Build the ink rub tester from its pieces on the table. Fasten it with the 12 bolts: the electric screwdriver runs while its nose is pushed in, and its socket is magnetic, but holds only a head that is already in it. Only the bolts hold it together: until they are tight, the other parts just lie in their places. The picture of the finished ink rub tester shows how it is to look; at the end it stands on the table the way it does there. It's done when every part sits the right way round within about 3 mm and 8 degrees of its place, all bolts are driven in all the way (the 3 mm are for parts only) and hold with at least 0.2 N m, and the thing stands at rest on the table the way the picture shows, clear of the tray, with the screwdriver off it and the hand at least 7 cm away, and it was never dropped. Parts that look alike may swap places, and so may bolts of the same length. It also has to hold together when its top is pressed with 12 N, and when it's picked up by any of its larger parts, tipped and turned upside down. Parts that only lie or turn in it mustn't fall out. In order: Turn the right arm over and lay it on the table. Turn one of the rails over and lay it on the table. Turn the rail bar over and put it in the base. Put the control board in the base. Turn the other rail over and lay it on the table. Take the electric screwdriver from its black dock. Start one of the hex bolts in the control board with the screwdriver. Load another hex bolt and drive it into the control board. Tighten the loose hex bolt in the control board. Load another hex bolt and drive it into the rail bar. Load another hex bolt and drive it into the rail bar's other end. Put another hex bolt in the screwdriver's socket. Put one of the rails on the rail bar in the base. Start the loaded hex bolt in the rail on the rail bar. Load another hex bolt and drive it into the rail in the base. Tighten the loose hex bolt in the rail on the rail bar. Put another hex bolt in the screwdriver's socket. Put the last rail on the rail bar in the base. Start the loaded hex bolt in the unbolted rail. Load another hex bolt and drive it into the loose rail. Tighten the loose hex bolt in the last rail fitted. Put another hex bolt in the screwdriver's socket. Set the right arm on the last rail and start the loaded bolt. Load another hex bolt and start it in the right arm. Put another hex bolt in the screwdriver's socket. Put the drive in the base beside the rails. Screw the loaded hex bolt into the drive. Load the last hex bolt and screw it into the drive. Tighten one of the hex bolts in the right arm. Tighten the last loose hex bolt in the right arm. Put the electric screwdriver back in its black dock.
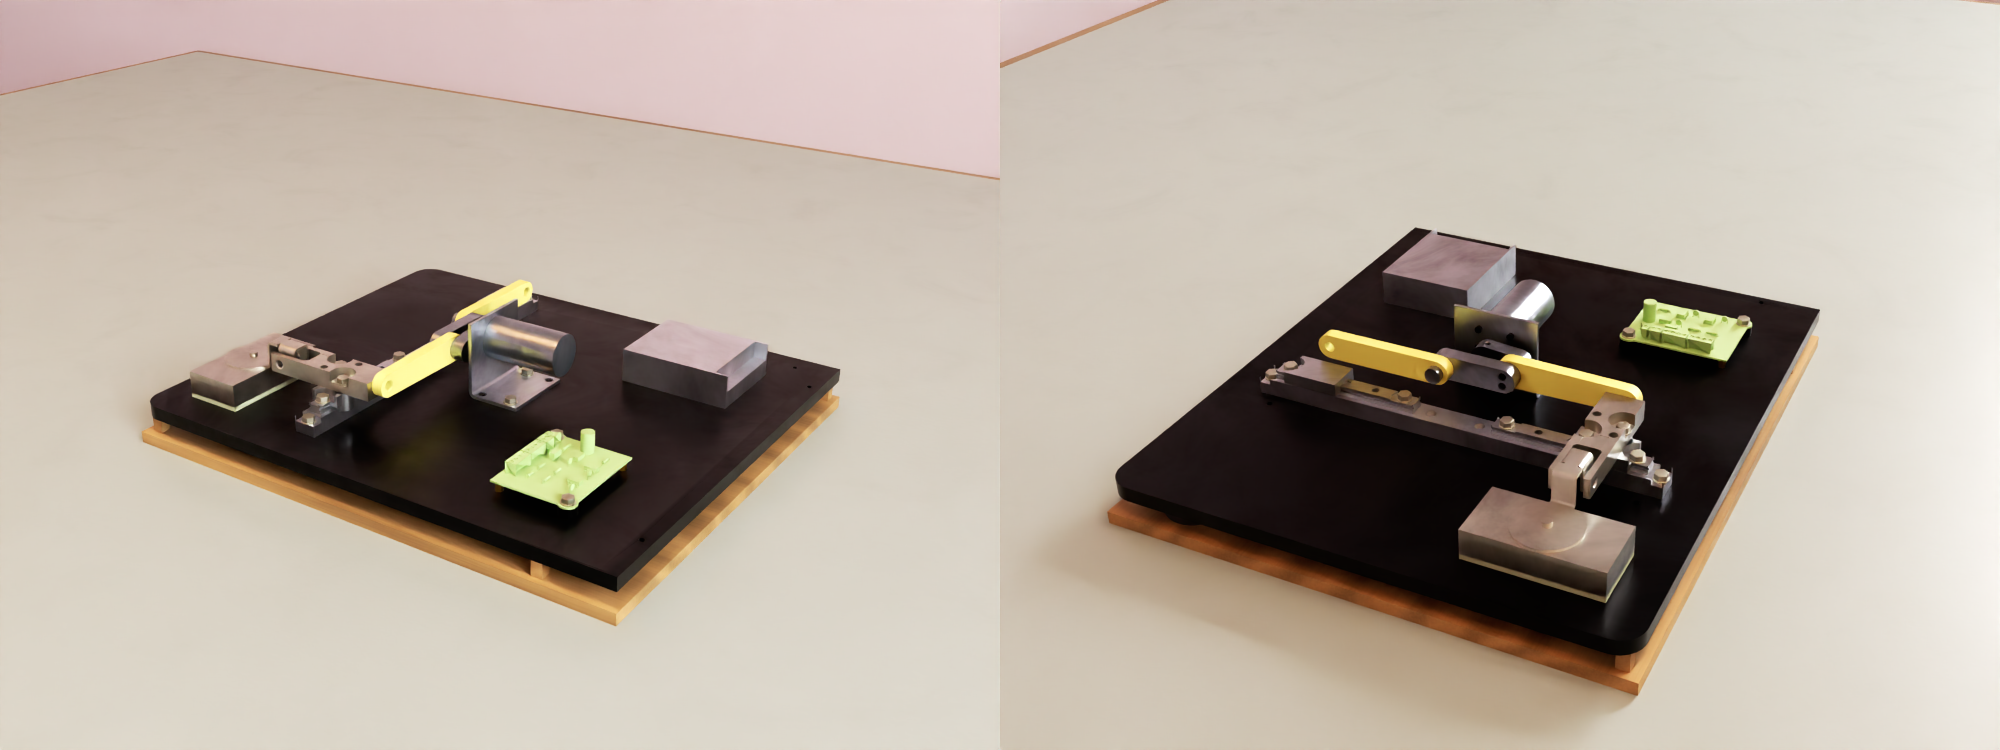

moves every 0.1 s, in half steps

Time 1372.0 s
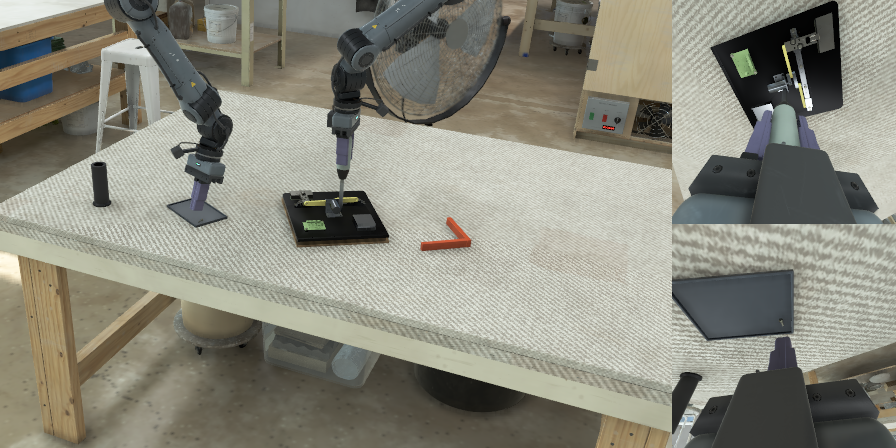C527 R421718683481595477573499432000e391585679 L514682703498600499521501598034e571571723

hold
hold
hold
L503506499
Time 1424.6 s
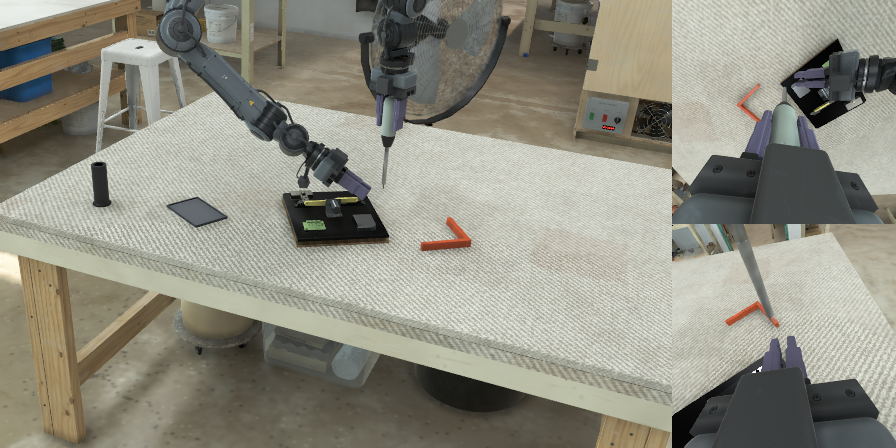C527 R529693667582551475471500404011e413605690 L536647672500600498416501555034e583551721

R422506435502528524500 L472514521498492499500e493494496
R422508430503530527500 L457522531500486500500
R421512432505530528500 L442530545500482500500
R421514429505530528500 L433532554500478500500
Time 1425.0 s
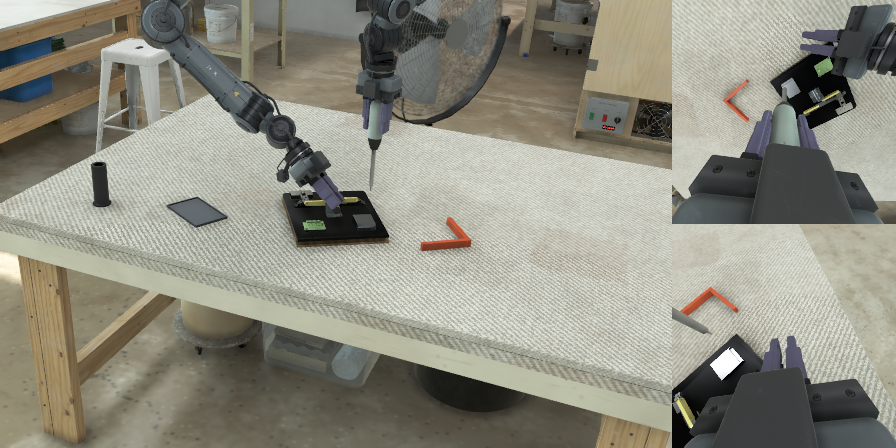C527 R511695652563567461451494413011e405599688 L527652678501600497411502546034e580554720

R420514431505530528500e479484484 L432534558500478500500e478536499
R418510434503528527500 L434536559502478501500
R424508440502526524500 L434536555501478503500
R434510451503522523500 L435534548499480502500
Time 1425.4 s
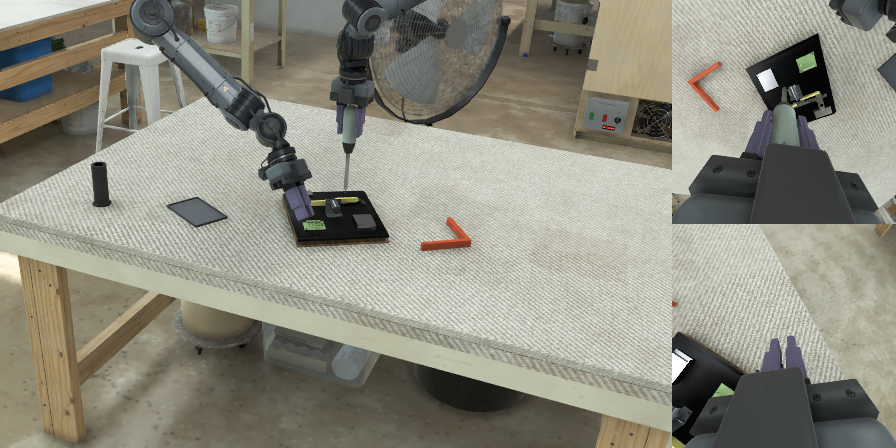C527 R492698638539578451436485425011e401596685 L512660690501600498405501530034e574563720

R454508464502518517500 L450538538500484500500
R469502478501512510500 L466542527502490501500
R484502491 L485538514
L495530504500498500500e487512502
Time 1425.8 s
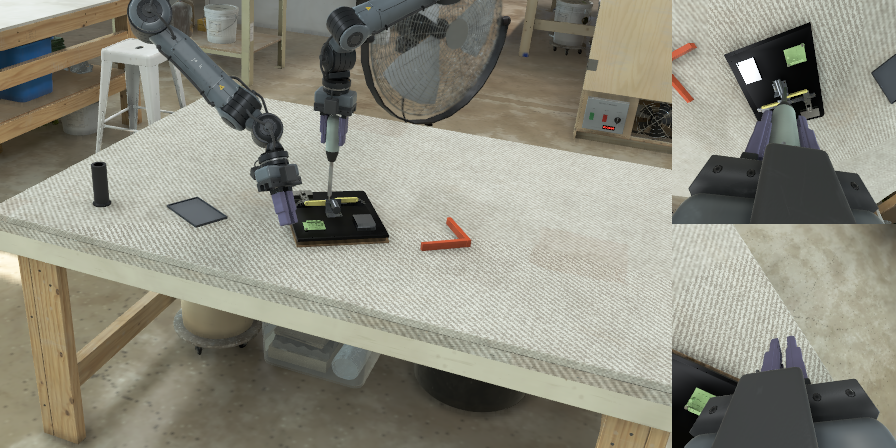C527 R484699633528582450431481431011e400596685 L504669697500600498403501522034e568571722

L500516500
hold
hold
L501498498
hold
